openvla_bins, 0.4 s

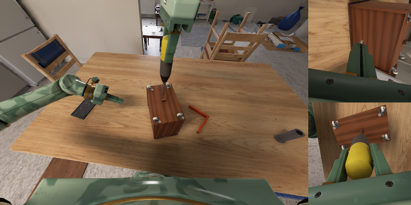R 36 -140 294, -9 60 80, -14 -80 59, 37. L -172 -8 520, 81 29 50, 58 -37 -72, 2. Base. Head 0 54. Camera 565, 0 -59 -81

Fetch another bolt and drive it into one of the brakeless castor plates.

128 128 128 128 128 128 0 164 125 112 200 174 143 7 128 128 128 128 128
